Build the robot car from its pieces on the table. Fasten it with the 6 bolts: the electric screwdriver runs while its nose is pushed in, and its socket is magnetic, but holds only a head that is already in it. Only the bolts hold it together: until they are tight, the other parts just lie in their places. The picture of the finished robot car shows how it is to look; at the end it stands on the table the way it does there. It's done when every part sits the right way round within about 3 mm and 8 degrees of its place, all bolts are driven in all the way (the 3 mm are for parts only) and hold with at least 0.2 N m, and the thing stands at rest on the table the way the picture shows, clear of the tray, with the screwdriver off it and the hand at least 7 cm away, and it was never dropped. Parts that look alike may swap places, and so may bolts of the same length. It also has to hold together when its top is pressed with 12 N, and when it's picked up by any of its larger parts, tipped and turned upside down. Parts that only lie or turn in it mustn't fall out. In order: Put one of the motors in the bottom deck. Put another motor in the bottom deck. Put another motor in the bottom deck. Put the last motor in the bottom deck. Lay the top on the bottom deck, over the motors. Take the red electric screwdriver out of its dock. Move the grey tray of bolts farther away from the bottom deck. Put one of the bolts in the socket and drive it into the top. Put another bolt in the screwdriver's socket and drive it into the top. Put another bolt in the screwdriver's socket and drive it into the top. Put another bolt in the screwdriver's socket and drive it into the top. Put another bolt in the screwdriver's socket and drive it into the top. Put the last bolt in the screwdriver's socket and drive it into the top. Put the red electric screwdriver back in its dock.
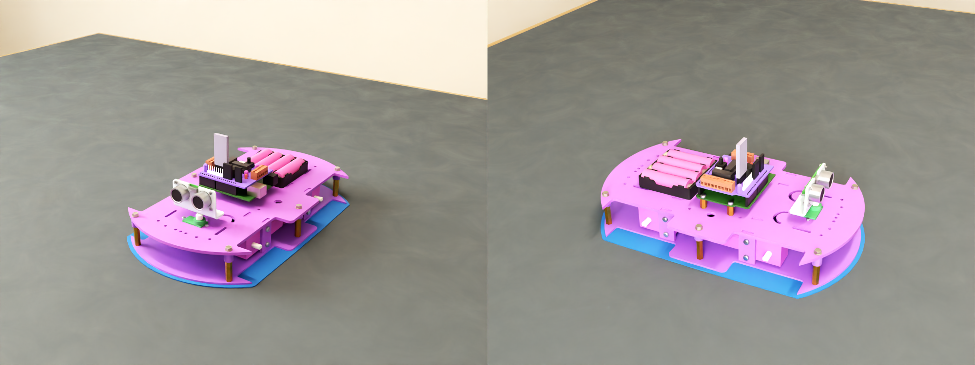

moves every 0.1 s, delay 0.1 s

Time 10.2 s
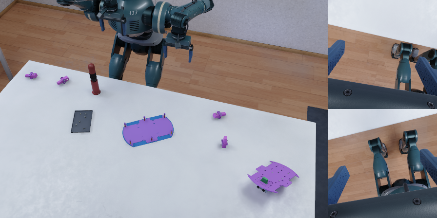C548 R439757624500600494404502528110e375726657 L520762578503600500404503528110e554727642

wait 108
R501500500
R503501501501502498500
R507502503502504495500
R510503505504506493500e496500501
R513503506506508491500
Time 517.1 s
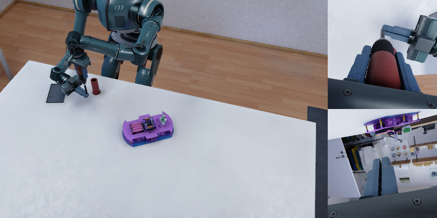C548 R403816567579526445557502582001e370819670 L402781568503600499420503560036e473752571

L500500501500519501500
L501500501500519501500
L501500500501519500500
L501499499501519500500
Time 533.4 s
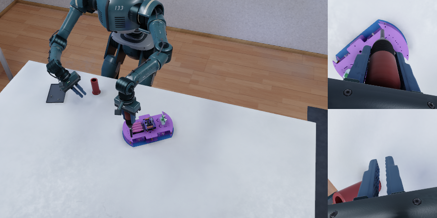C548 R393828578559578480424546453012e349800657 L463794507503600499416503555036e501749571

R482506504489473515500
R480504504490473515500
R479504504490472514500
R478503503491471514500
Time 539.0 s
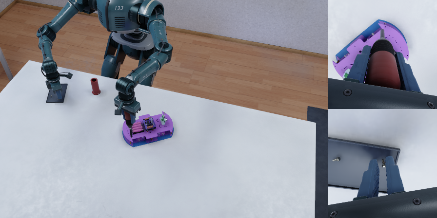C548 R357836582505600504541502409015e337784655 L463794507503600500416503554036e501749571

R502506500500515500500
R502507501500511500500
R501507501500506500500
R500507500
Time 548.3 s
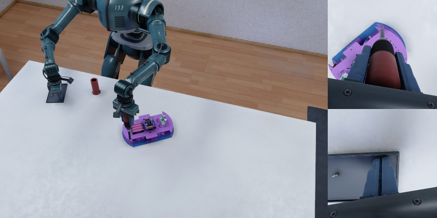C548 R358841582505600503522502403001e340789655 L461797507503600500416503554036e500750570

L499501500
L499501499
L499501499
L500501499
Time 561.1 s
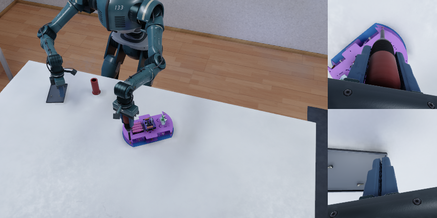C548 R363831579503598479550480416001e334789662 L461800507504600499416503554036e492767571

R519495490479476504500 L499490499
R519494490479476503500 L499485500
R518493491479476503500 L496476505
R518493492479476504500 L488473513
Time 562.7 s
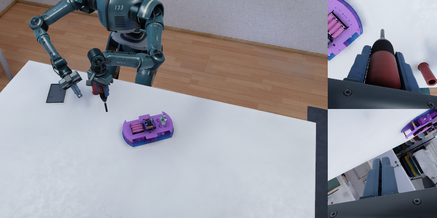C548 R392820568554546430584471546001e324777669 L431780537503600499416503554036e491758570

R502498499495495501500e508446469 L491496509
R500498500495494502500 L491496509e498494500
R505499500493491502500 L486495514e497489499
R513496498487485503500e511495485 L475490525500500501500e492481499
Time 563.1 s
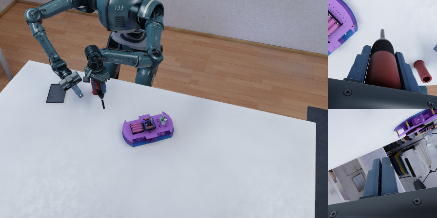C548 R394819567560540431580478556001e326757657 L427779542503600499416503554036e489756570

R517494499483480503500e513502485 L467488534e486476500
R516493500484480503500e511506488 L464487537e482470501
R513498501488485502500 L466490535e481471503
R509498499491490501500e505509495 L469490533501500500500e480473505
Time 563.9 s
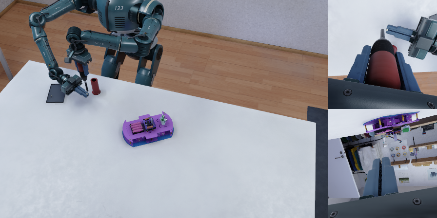C548 R403816567579526445556502583001e332760650 L404773566503600500416503554036e476740572

R500500500499500500500 L499509502
hold
hold
hold
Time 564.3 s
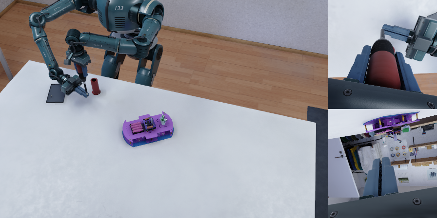C548 R403816567579526445556502582001e332760650 L403777567503600500416502554036e475742571

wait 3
L500499500
Le499504499
Re499502501 Le496513499
Le494519499
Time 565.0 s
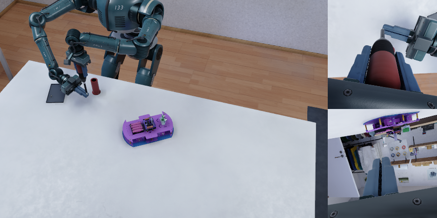C548 R403816567579526445556503582001e332760650 L403777567503600500416502554036e475742571

Le493522500
R500499500500500500500 Le494517501
hold
R500498500
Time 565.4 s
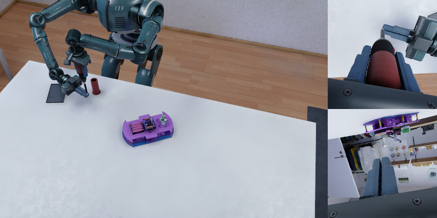C548 R403817567579526445557502582001e332761651 L403778567503600500416502554036e473751571

hold
hold
hold
hold
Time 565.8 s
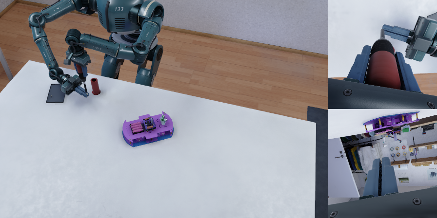C548 R403816567579526445557502582001e331761651 L403777567503600500416502554036e473751571

L500499500
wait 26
L500501501
L501503502
L501505502
L500506501
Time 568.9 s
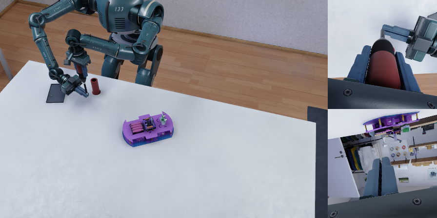C548 R403816567579526445557502582001e331761651 L403778567503600500416502555036e473752571

L500504501
L500502500500502500500
R500499500 L500501500500509500500
L499500500500515500500
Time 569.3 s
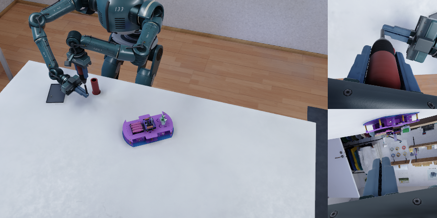C548 R403816567579527445557502582001e331761651 L403780568503600500417502555036e473753571

L499500501500518500500
L500500501500519500500
L501500501500519500500
L501501500500519500500
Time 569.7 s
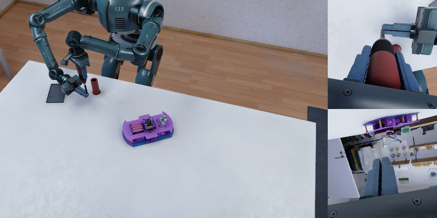C548 R403816567579527445557502582001e331761651 L403780568503600499433503574036e473753571

L501501499500519500500
L501500498500515500500
L500500498500502500500
L499500499500488500500
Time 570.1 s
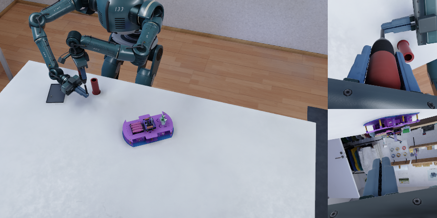C548 R403816567579527445557502582001e332761651 L403780567502600499455502589036e473753571

L498501501499482500500
L498500502499481500500
L500500502499481500500
L501500501500481501500
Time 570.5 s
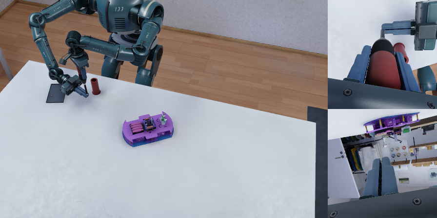C548 R403816567579527445557502582001e331761651 L402780568503600499434503575036e472753571

L502500501500481501500
L501500500500481500500
L500500500500481500500
L500500499500481500500
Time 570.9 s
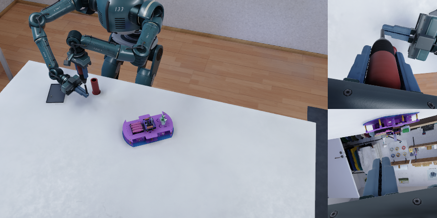C548 R403816567579527445556502583001e331761651 L403780568503600499418503556036e473754571

L500500500500481500500
L500499500500481500500
L500499501500481500500
L500500501500481500500
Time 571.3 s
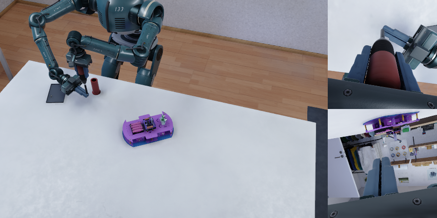C548 R403816567579526445556502583001e332761651 L403780568503600500405502531036e473755571

L500499501500481500500
L500499500500483500500
L500499500500490500500
hold
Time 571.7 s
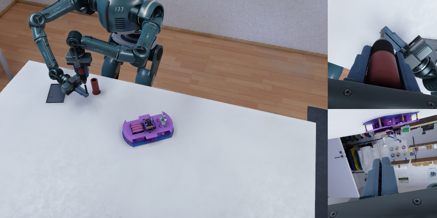C548 R403816567579526445556502583001e331761651 L403780568502600500400502505036e473755571

hold
hold
Le493516502
hold
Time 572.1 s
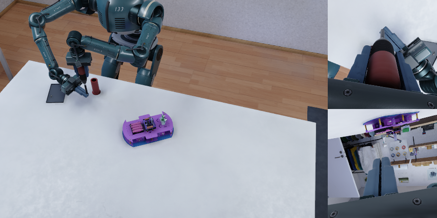C548 R403816567579526445556502582001e331761651 L403780568502600500400502502036e473755571

hold
hold
hold
hold
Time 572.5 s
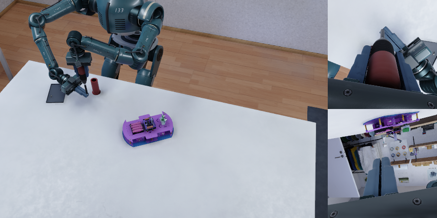C548 R403816567579526445557502582001e331761651 L403780568502600501400502502036e471759572

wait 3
R500500500500500500514
R500500500500500500511 Le501496500
hold
L500499501
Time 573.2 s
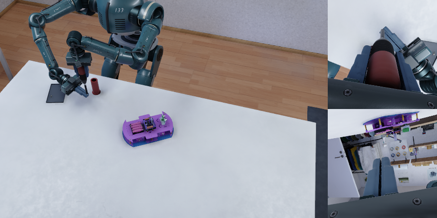C548 R403816567579526445556502582001e331761651 L403780568502600500400502502036e471759572

hold
hold
hold
hold
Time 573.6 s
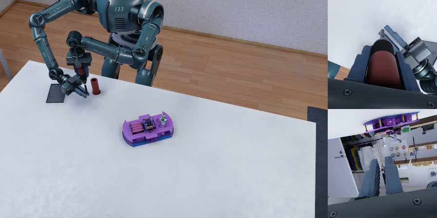C548 R403816567579526445557502582012e331761651 L403780568502600501400502502036e471759572

L500498500e501496499
hold
L500497500e502492499
L500494500
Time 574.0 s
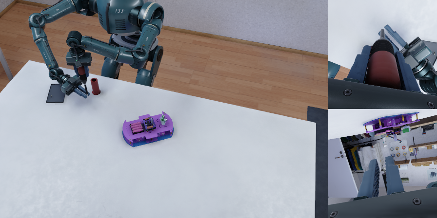C548 R403816567579526445557502582012e331762651 L403780568502600501400502502036e471758572

L501493500e503488499
L501492500
L500492500e502489500
L500496500
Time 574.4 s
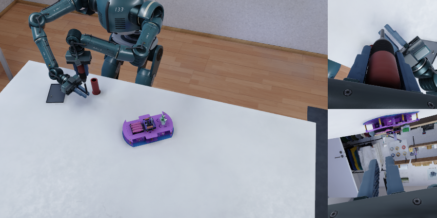C548 R403816567579526445556502582012e331761651 L403777568502600500400502502036e472753571

hold
hold
R500500500
hold
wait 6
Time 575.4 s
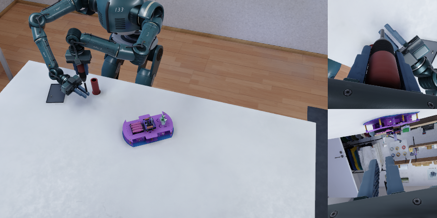C548 R403816567579526445557502582012e331761651 L403777568502600501400502502036e473752571

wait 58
R498499501 L502498500
R490498506e492500509 L510493496500501500500e511492499
R482496511499497502500e488498514 L521490492500503500500e523484497
R477498513495490508500e491492510 L536491488500505500500e539480497
R477500513492484513500e497488503 L547495485500507500500e550478499
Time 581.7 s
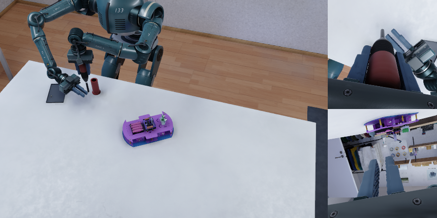C548 R399815569580527446555503583012e329761654 L407775566502600501400502504036e477749571

R479506511491479517500e501493498 L551499481500507500500e553479503
R479506509490477518500 L550497481500507500500e550480507
R479508508490477519500e507496491 L550498481500507499500
R478507508490477519500e506499492 L550499480500507499500e541501508
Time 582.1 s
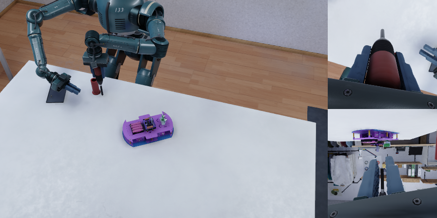C548 R390817574585540465527524593012e329757653 L427774559502600500401502514036e499741571

R478507508490477519500 L550500480501507499500
R478507508490476519500e510493489 L550498480500507500500
R479509508490476519500e509497491 L551502480500507500500
R478506507490477519500 L550501479500507500500e532505514
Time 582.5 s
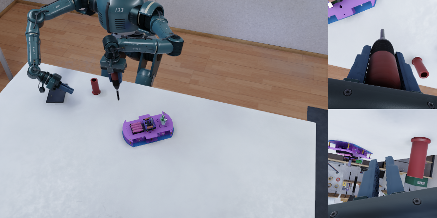C548 R381820579579559486486540591012e332756650 L448774550503600501403502524036e516743575

R477506508490477519500e505495495 L549499481500507499500
R476507507489477519500e502498498 L550498482499507499500e527502514
R475509507490477519500 L550499482500508499500
R474506505490477519500e502491498 L550498481500508500500
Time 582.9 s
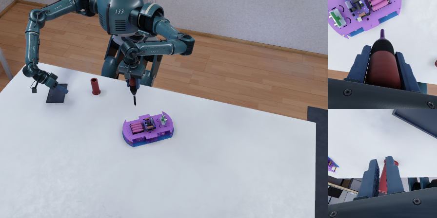C548 R371824582562578500446543573012e334754648 L470775542503600500406503534036e528746581

R475508505490476519500e499495501 L551500481500507500500
R474506504490476519500 L551500479499507500500e516504512
R474506505490477519500 L550504480499507500500
R474505504490477519500e494490507 L549512482500507499500
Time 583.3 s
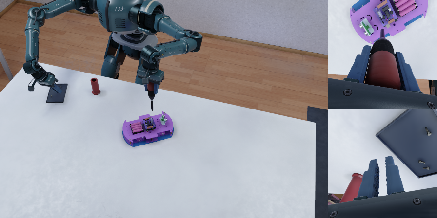C548 R360827585537593504415532543012e334751648 L491774533503600500410503544036e537746587

R474502502490478518500 L543520484500506499500e511506509
R476506503491480517500 L536530487500505499500
R480512502493483514500e493502508 L525533490500504500500
R486514500494488509500 L515528494
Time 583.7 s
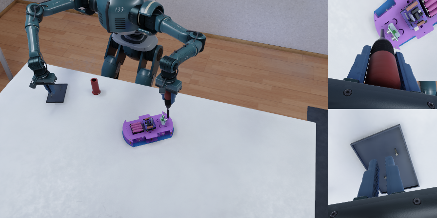C548 R349830587510599499401511510012e331747651 L510783526503600500415503552036e542750590

R493517501497494504500 L507520498
R497513501499498502500 L502514499
R500507501 L500506500
hold
